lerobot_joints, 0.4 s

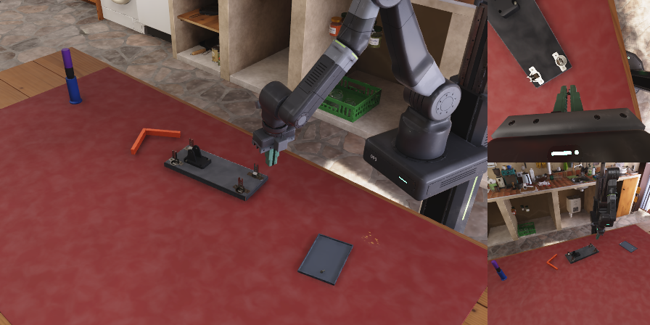R joints 3 42 95 -14 47 -85, 515 -130 107, -6 -17 -98, -100 -2 7, 6. Torso joints 438. Base. Camera 1177 883 971, -40 -71 -59, -87 49 0
{"j1.pos": 3.4, "j2.pos": 41.8, "j3.pos": 94.7, "j4.pos": -13.8, "j5.pos": 47.3, "j6.pos": -85.5, "grip.pos": 5, "t1.pos": 437.7, "forward.pos": 0.0, "left.pos": 0.0, "turn_left.pos": 0.0}

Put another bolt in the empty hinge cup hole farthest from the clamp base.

{"j1.pos": 16.8, "j2.pos": 43.2, "j3.pos": 88.7, "j4.pos": 0.3, "j5.pos": 48.7, "j6.pos": -113.4, "grip.pos": 0, "t1.pos": 437.6, "forward.pos": -0.1, "left.pos": 0.1, "turn_left.pos": 0.0}
